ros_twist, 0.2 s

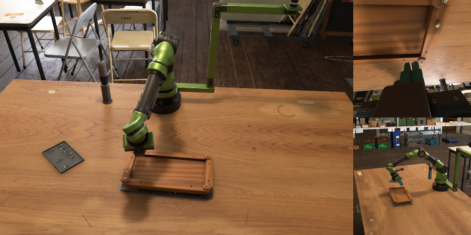R 402 -40 85, -51 -5 -86, 15 -99 -2, 6. Camera 1166 121 830, -79 -4 -61, -6 100 1

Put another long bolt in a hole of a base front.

twist: {linear: {x: -0.010, y: 0.095, z: -0.028}, angular: {x: -0.06, y: 0.38, z: 0.26}}
gripper: {position: 0.000}
